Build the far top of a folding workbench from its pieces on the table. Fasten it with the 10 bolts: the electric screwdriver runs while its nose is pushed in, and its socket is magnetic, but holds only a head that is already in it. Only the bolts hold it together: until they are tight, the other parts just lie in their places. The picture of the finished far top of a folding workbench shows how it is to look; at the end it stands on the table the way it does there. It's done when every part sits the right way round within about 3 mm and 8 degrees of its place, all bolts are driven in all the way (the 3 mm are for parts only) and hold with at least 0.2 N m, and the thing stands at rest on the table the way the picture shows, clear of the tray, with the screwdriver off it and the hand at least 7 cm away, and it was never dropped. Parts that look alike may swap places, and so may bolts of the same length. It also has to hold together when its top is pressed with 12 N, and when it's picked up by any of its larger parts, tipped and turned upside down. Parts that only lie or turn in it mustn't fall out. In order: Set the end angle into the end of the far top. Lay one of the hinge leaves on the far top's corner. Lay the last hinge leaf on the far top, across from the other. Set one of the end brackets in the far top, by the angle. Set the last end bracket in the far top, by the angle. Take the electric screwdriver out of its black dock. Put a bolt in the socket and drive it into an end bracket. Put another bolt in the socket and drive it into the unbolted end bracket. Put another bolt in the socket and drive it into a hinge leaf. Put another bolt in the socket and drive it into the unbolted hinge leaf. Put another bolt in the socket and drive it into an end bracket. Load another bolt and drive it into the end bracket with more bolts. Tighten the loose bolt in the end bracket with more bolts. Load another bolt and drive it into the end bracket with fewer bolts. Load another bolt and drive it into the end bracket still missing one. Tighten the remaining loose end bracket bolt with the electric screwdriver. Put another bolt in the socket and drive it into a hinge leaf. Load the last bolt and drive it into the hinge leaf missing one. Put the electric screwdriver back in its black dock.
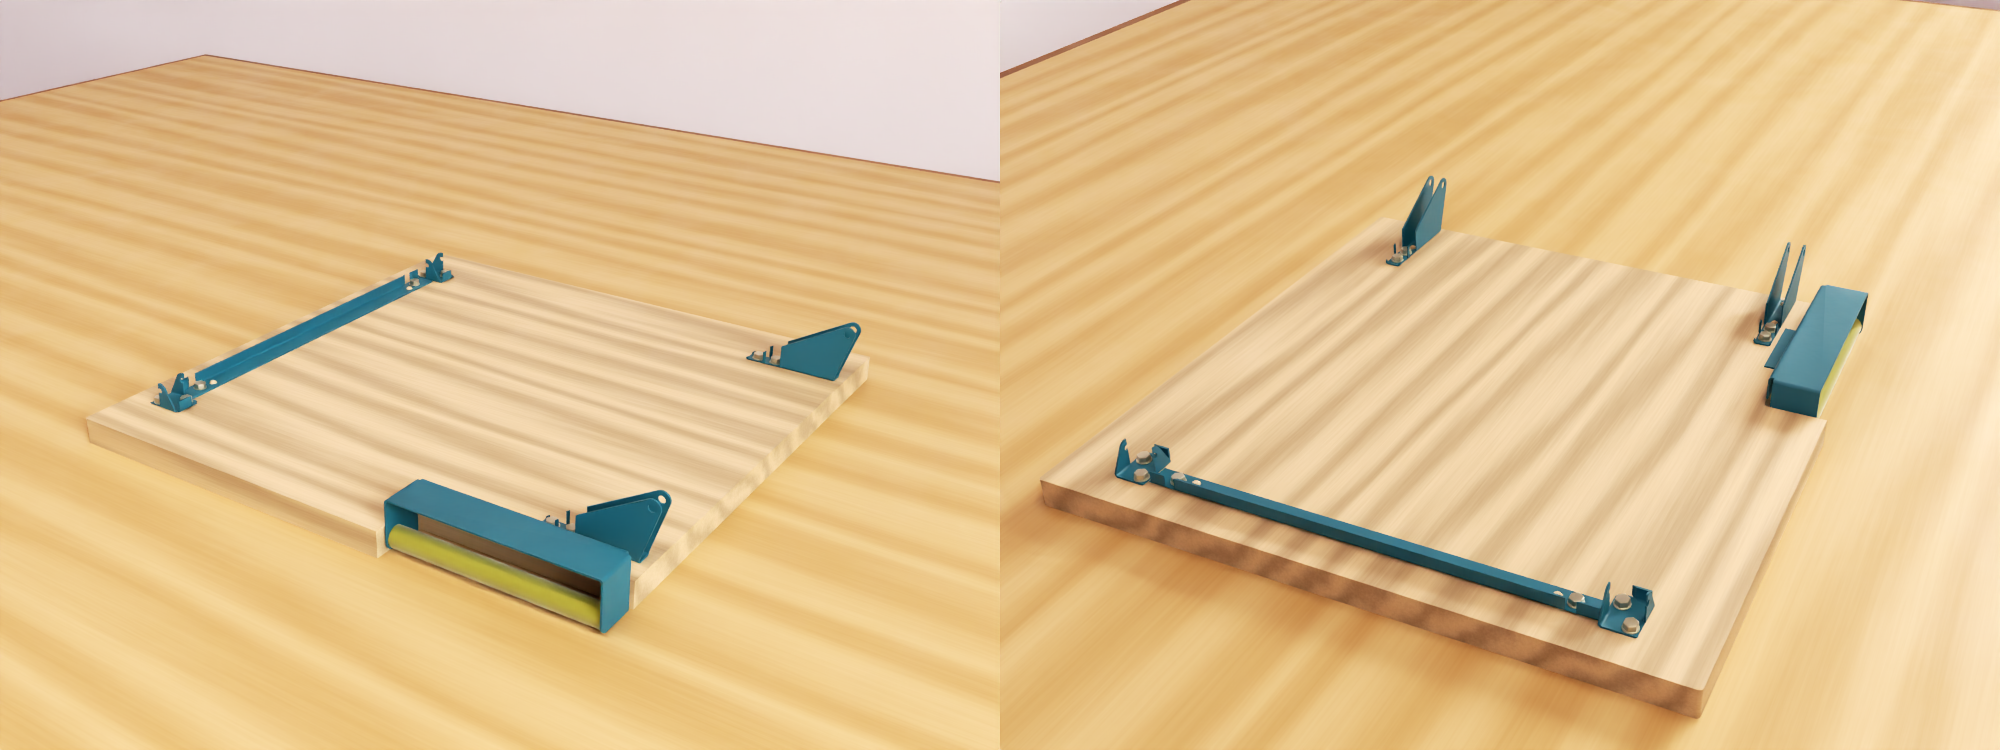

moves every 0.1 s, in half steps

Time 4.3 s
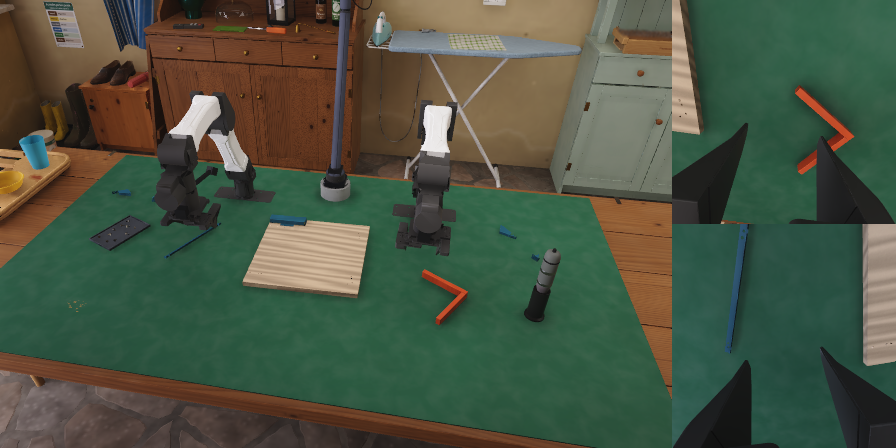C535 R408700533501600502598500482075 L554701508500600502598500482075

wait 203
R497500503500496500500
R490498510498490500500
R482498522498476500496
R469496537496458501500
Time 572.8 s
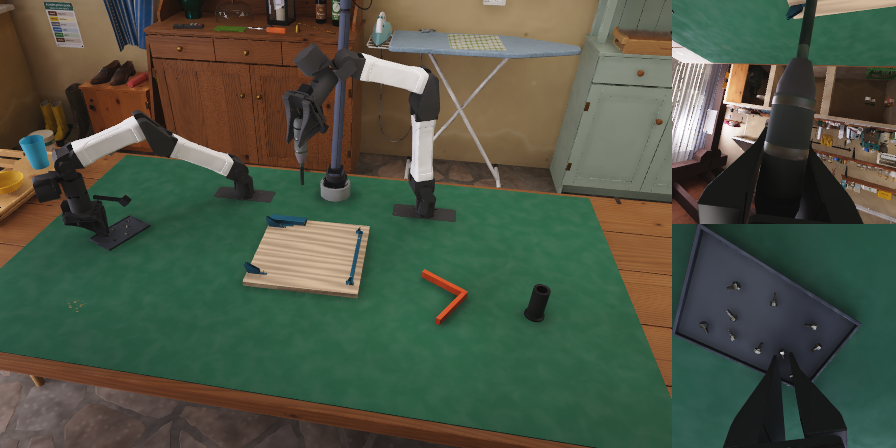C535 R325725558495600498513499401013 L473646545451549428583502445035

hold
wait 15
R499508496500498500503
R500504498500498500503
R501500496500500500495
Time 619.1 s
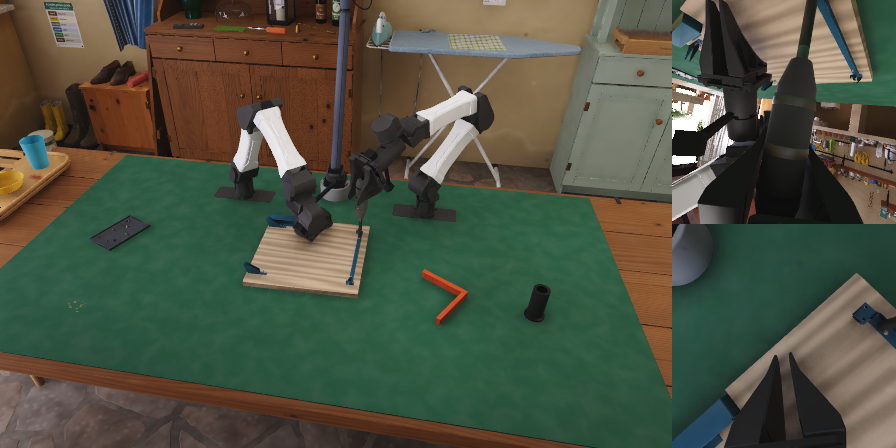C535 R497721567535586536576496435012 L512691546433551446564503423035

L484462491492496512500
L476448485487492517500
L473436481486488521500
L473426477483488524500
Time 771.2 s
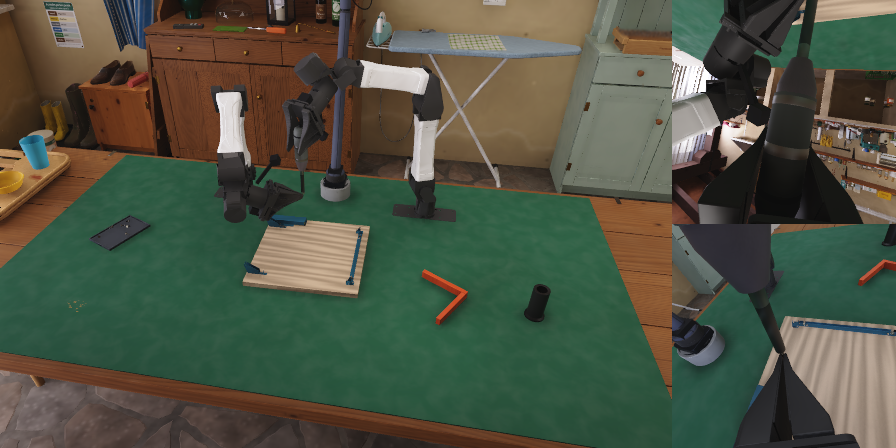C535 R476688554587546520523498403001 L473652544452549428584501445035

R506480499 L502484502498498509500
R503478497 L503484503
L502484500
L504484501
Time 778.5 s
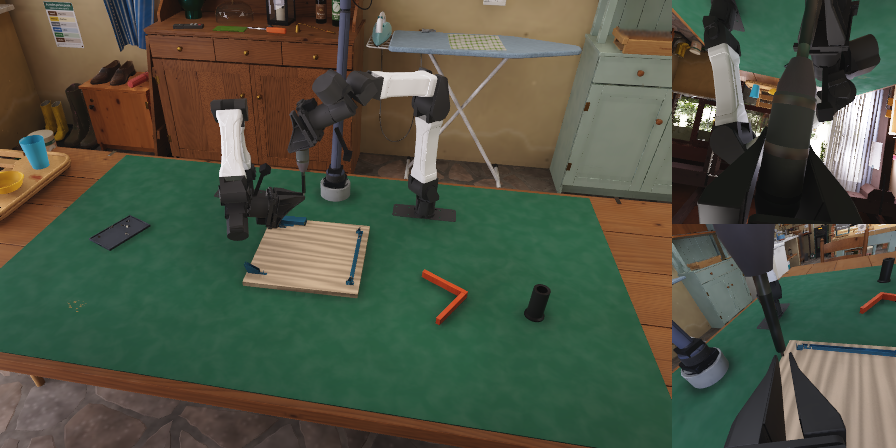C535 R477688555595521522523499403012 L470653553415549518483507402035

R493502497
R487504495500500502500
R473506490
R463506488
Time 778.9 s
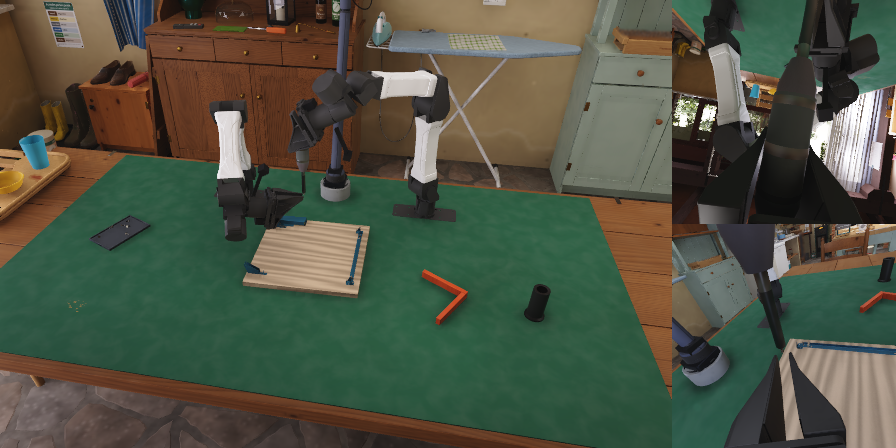C535 R475689554595521522523499403012 L470653553415549518483507402035

R461504488
R464502487500502502500 L489460496
R471508480499502506500 L481468488491498514500
R476518466499506513500 L468478476489492515500
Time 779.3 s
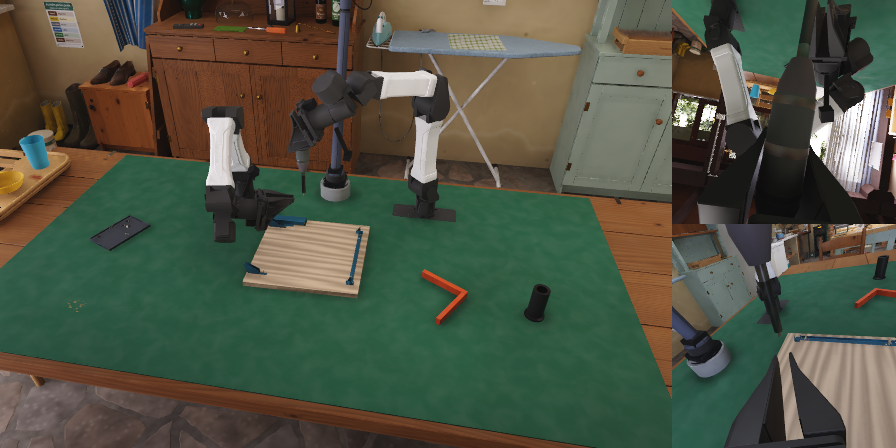C535 R469689552595523521522499402012 L470653553415550518484507402035

R471534441496510521500 L454488449487480517500
R461546416496516529500 L441496427486470519500
R451554398497522533500 L432502415484462522500
R445554389498526535500 L432502404483456524500
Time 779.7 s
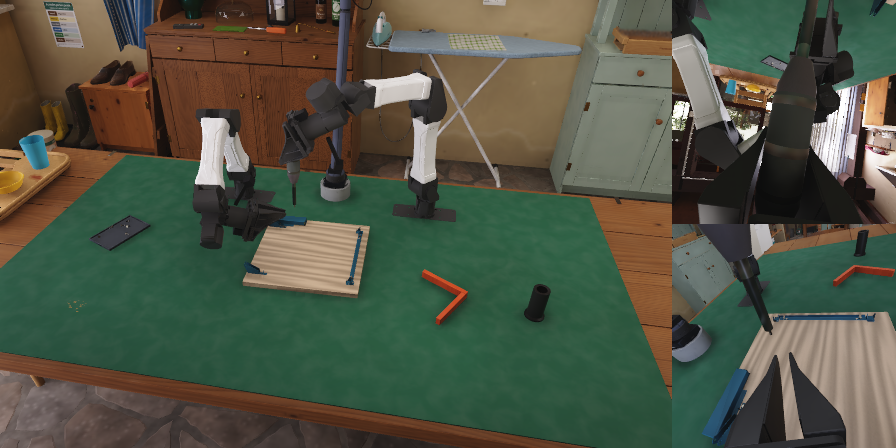C535 R463696540592537513514500401012 L463658543412548501500503400035

R441552388499530533500 L433502400483454526500
R436548387499534533500 L437498397484452530500
R432544388501536531500 L440498396485448534500
R429542389500538529500 L447498397486446538500
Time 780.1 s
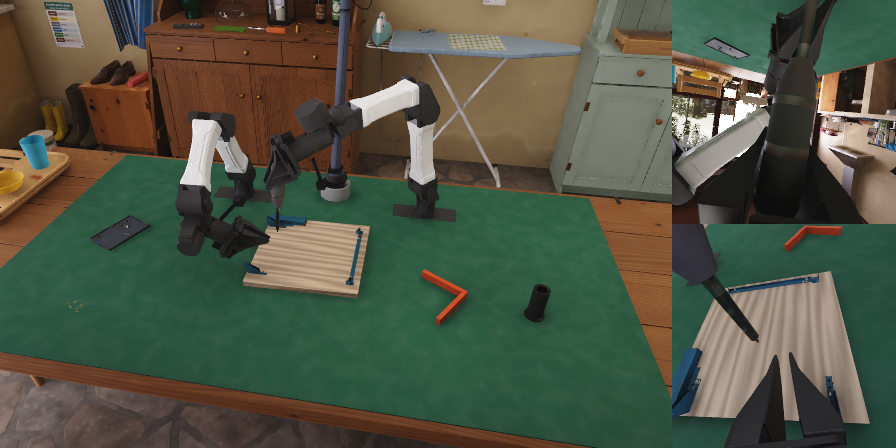C535 R453704521584554496495500400012 L454668526414542473530500405035

R423540392501538524500 L457496405486448540500
R420538395503540522500 L467494415488454539500
R418536397502540518500 L481486432487466536500
R420534405501540516500 L489480449488480529500
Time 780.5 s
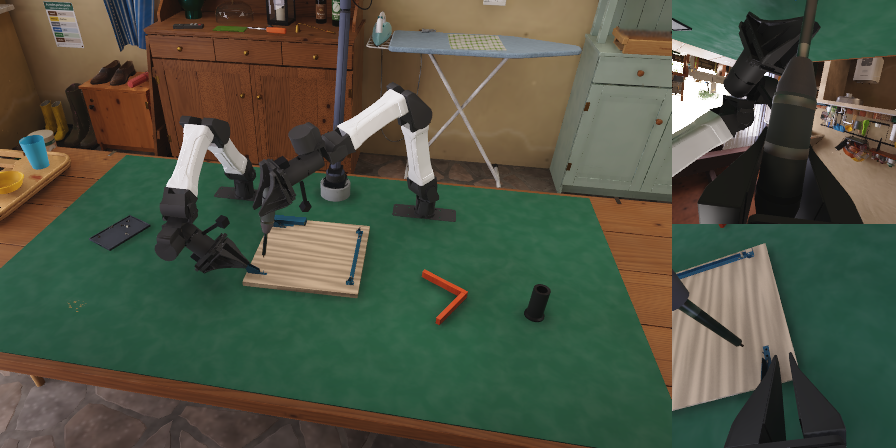C535 R440711503573565479473499404012 L450678512421533448556503417035

R432528423501534512500 L492472465
R449520444502526510500 L494468471
R470512468 L493460477
L490454482486500521500
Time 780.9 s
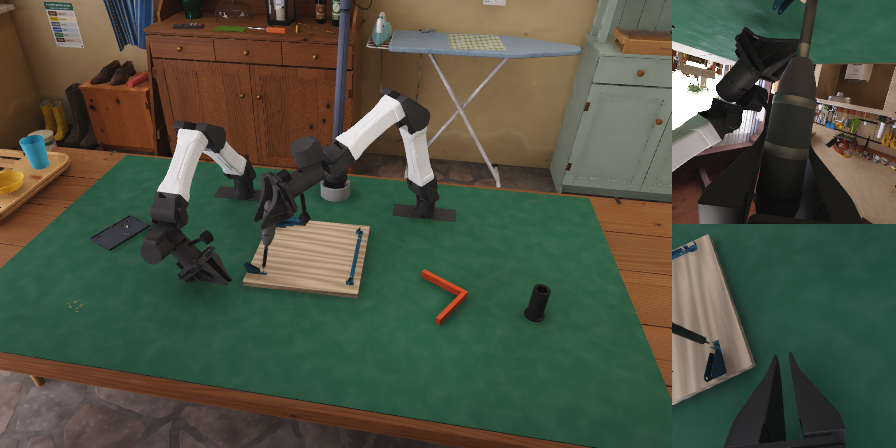C535 R431714493564570468458497409012 L451684508423532445559504419035

R492504493
hold
R495504495500502500500 L485434489486500519500
R495504497
hold
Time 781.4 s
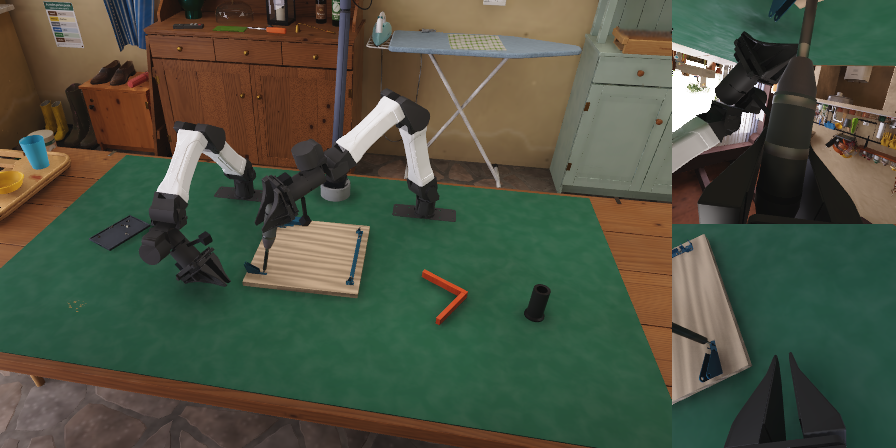C535 R430714492564569467457497410012 L451686508422531445559504419035

hold
hold
hold
hold
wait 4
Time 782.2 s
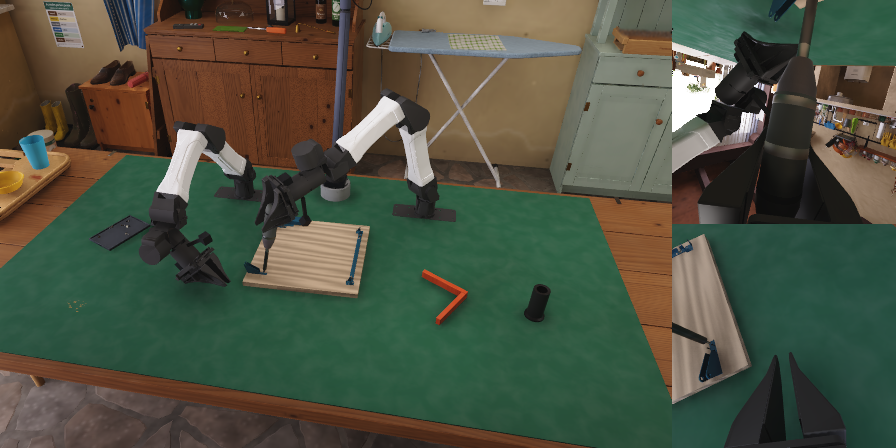C535 R430714492564569467457497410012 L451686508422531445559504419035

hold
hold
hold
hold
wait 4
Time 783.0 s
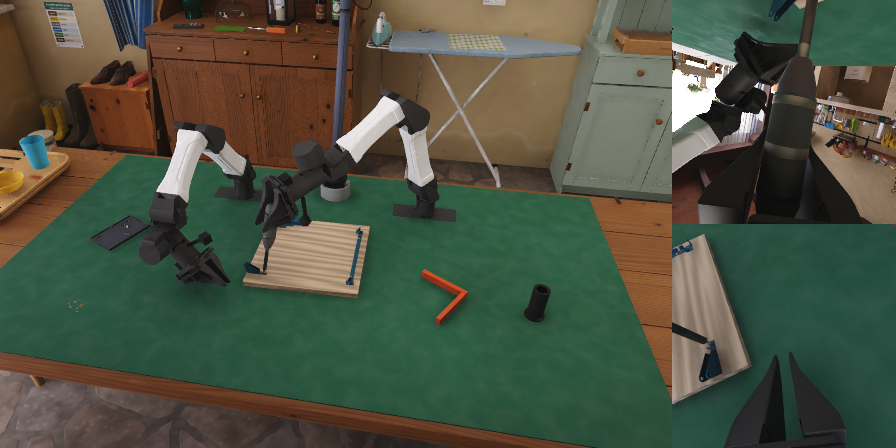C535 R430714492564569467457497410012 L451686508422531445559504419035

hold
hold
hold
hold
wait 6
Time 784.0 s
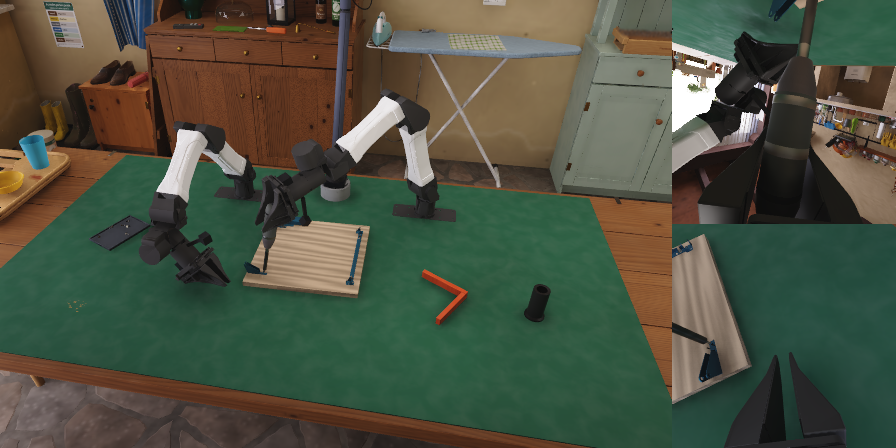C535 R430714492564569467457497410012 L451686508422531445559504419035

hold
L483436489
L483440487
L487450487489500517500
L486460491491500514500
L490460494490500512500
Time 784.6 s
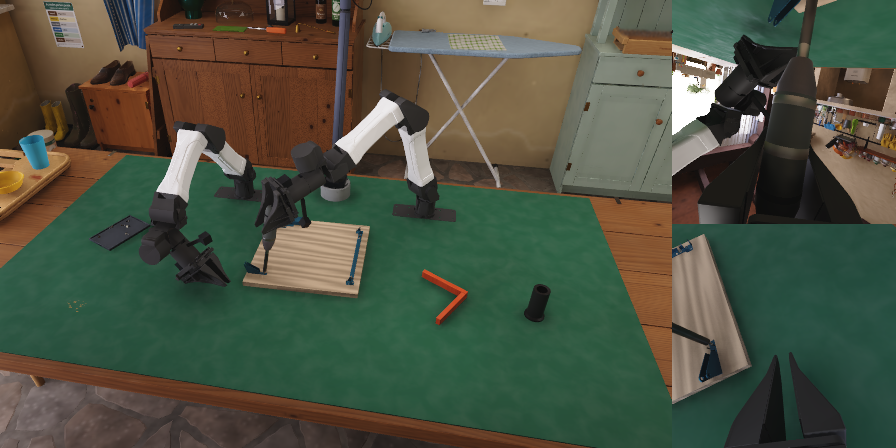C535 R430714492564569467457497410012 L451688508423532446559504419035

L495458495490500512500
L501466496494500510500
L503474495
L502478502495500507500
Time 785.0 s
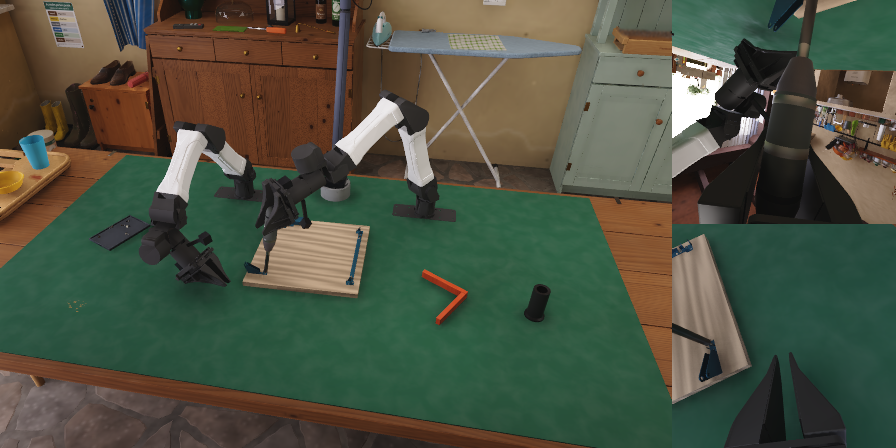C535 R430714492564569467457497410012 L452688508422532446558504419035

L505482503497500505500
L506486501498500502500
L505488503
L502486500
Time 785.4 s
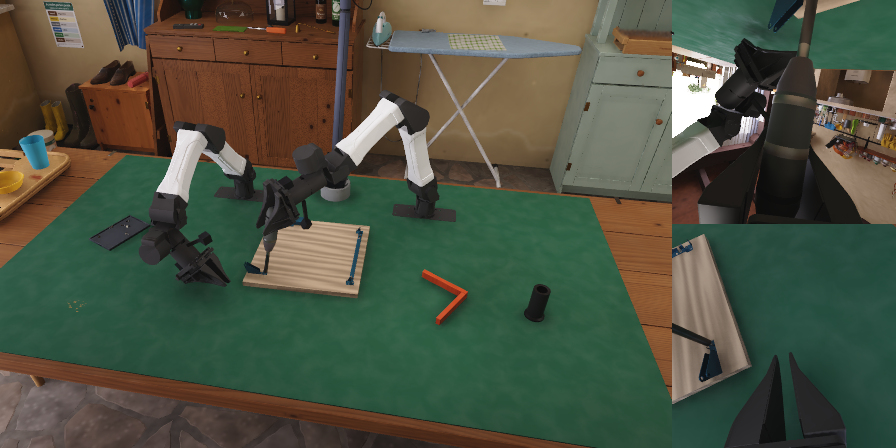C535 R430714492564569467457497410012 L452689509422531446558504419035

L499482494497498505500
L493476495
L492470492495498507500
L492468490493500508500
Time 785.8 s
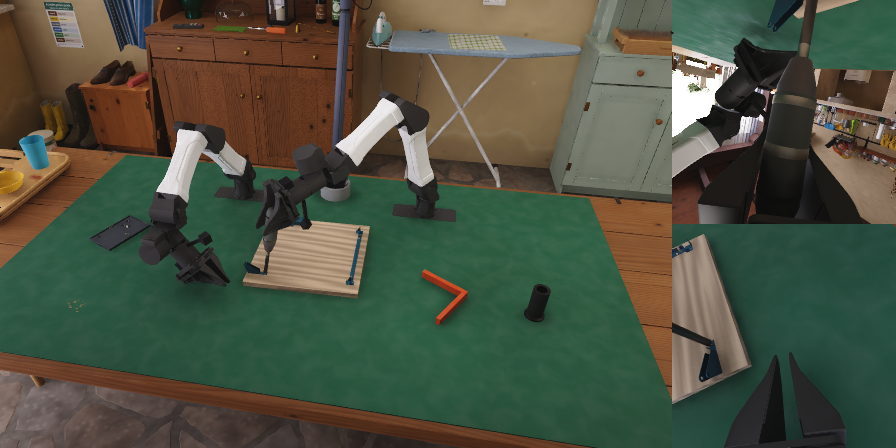C535 R430714492564569467457497410012 L451689509422531445559504419035

hold
L490468494
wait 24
R494502501 L488470492495500507500
R489496515501498504500 L479478490502500498500
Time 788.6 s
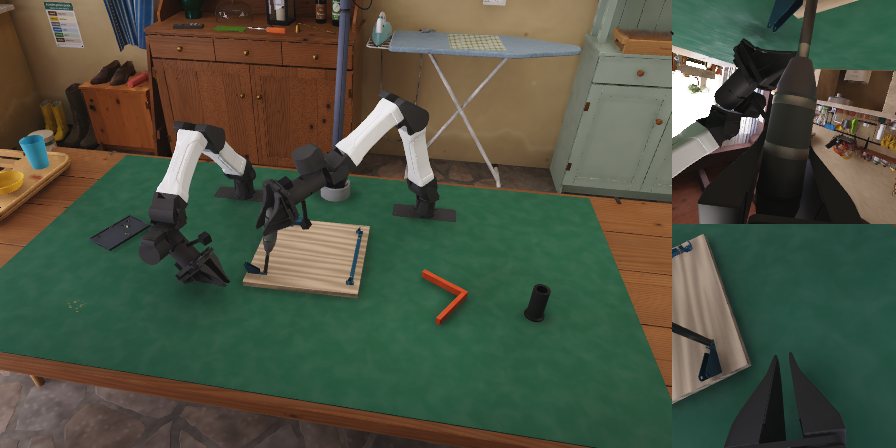C535 R430714492564569467457497410012 L451689509422532446558504419035

R481490535500496508500 L472484484508500488500
R469480562501490512500 L467486479511500483500
R457470585501488514500 L467486479511500483500
R453464602501484516500 L469486482508500488500
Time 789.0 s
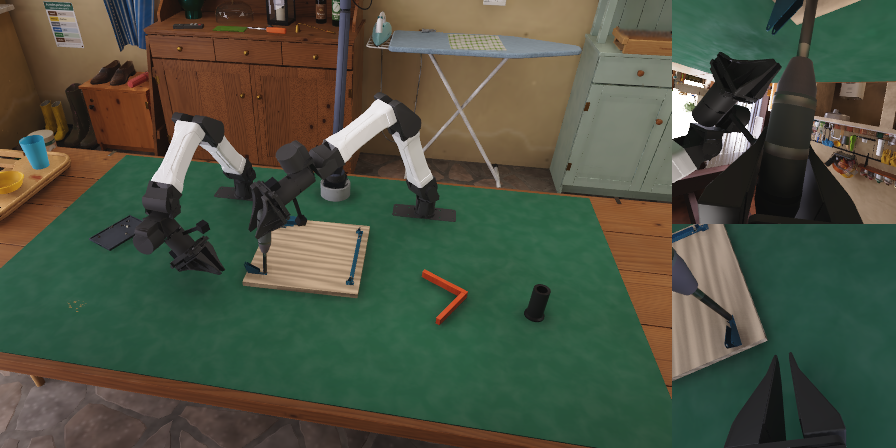C535 R424711503561574471462495407012 L447689506427546449558503419035

R455464612503482514500 L479492486506500490500
R463466619503480514500 L495512497508500488500
R473468619505478511500 L510540508511500483500
R497474607504476509500 L529582522517500474500
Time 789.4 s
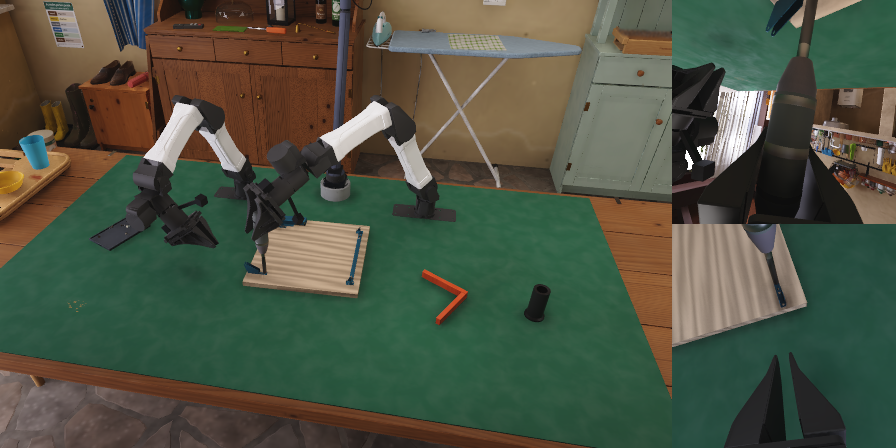C535 R418705523558579480474495403012 L446690505429550450559503419035

R524482591506476507500 L546620533524500462500
R555498566504478507500 L560644538529498455500
R580512546504478507500 L565658545532498452500
R602520537502478510500 L569660544534498450500
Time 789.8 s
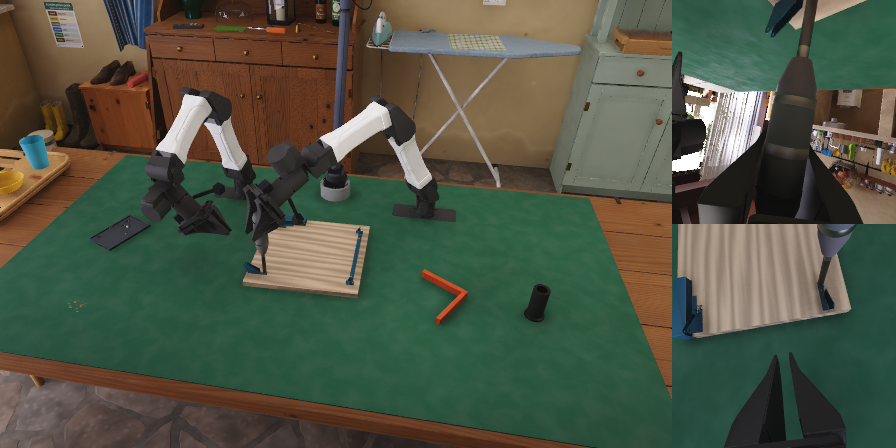C535 R429705533557582490488497401012 L446691505430551450559502419035

R610526535502478510500 L567660545
R612528543500478510500 L566660549
R607530548500478508500
R597532552500480508500
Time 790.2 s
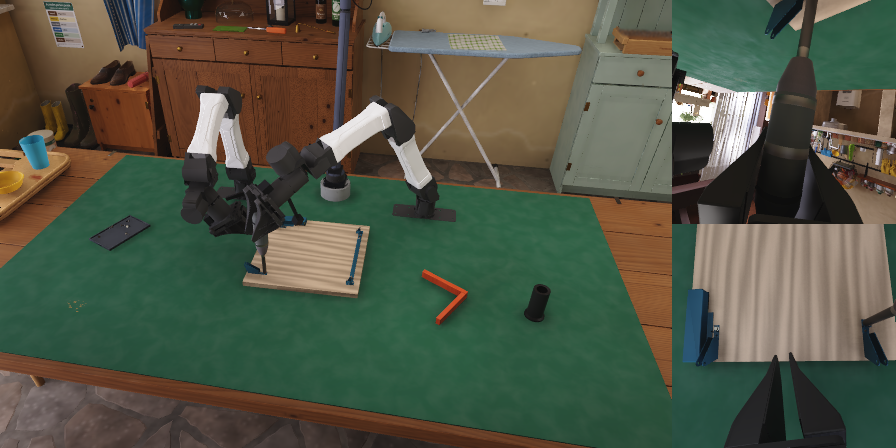C535 R448710540553585498501497400012 L446691505430551450559502419035

R583536549502484508500 L570660546
R558546539501488506500 L568666547534500450500
R532550526 L566670549
R516542515500496502500 L568668549
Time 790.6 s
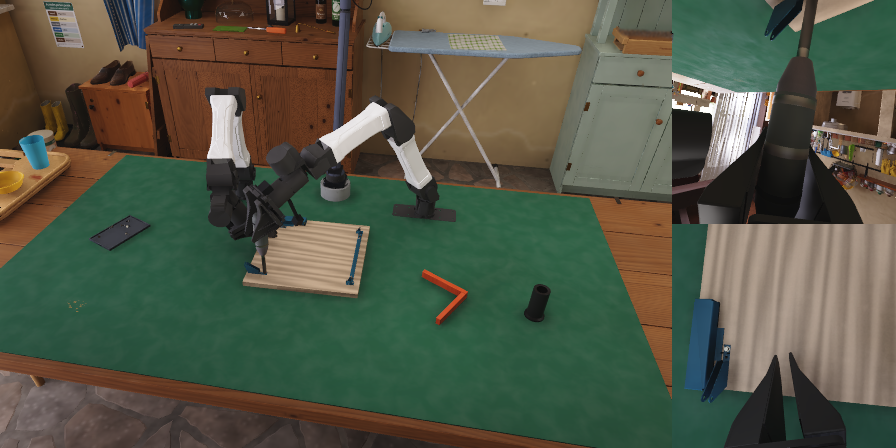C535 R457717546551586501508497400012 L446692505430551450559502419035

R506534507 L568668549
R503526503
R501522504
R495522507503500503500
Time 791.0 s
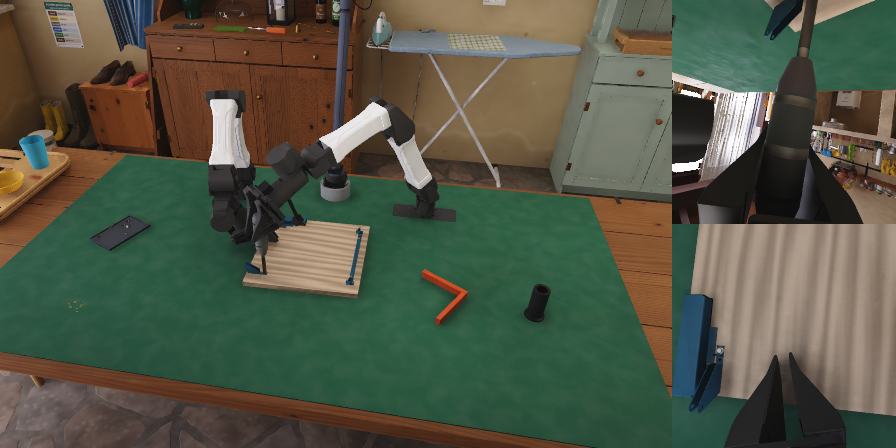C535 R457721546551586501508497400012 L446692505430551450559502419035

R492524508504500507500
R488534513507498513500
R481542514508500517500
R479544515508500519500
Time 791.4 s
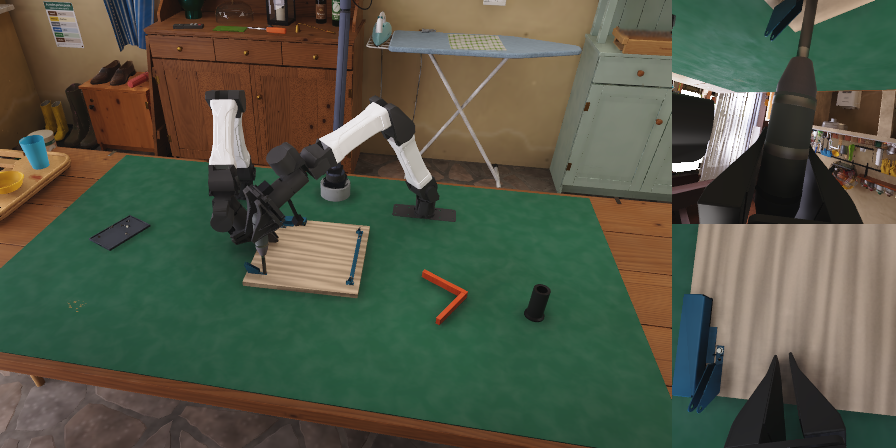C535 R457721546550586502508497400012 L446692505430551450559502419035

R479546517
R477546517
hold
R480546519510498518500
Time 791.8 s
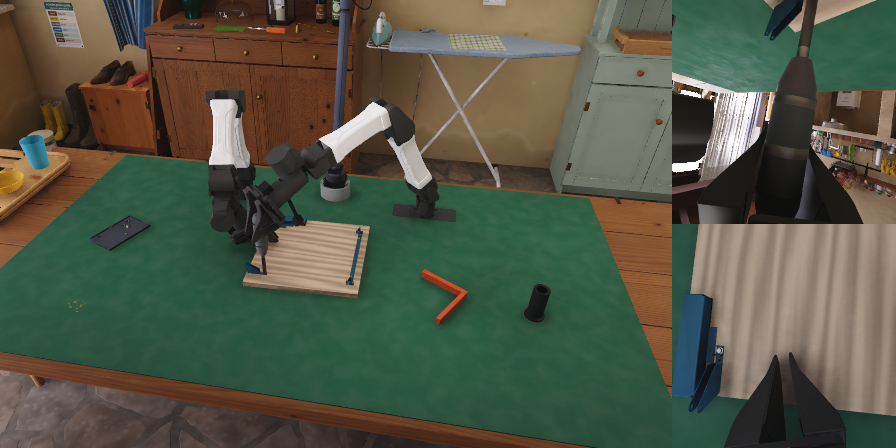C535 R457721546550586501508497400012 L446692505430551450559502419035

hold
hold
R500500500500500500500 L500500500500500500500
hold
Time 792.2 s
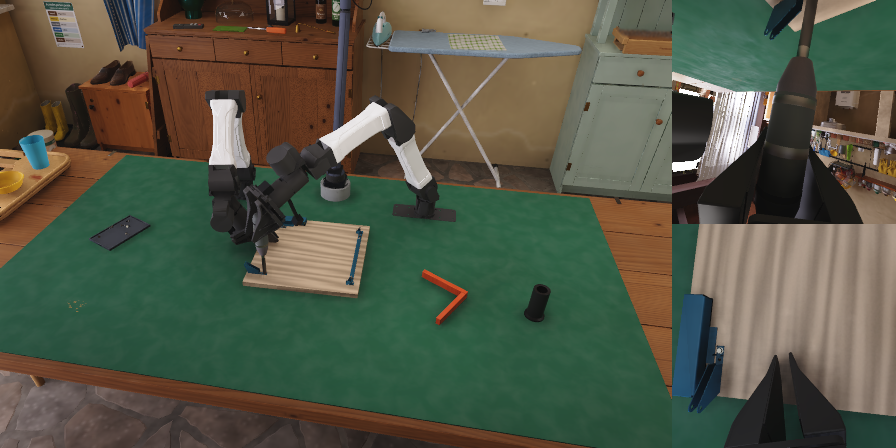C535 R457721546552586501508497400012 L446690505430550449560503420035

hold
hold
hold
hold
hold
